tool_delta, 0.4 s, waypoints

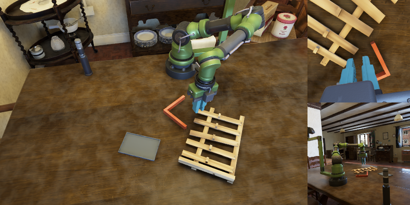R 149 627 529, -4 100 -1, -91 -4 -41, 15. Camera 1508, -3 74 67, 100 4 0

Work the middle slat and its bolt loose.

R633417547504501478500
